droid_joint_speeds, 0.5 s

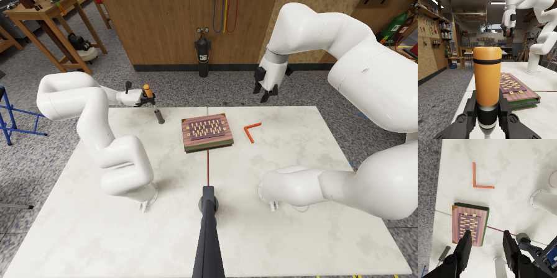R joints 11 -24 3 114 2 91 84, 390 -231 391, 0 1 -100, -94 -35 0, 52. L joints -18 39 -16 97 74 117 -141, 560 340 224, 0 -100 1, -100 0 0, 31. Camera -91 -1 794, 53 -1 -85, -1 -100 0

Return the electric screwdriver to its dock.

[0.00, 0.00, 0.00, 0.00, 0.00, 0.00, 0.00, 0.41, -0.02, 0.22, 0.03, -0.06, -0.03, -0.05, -0.17, 1.00]
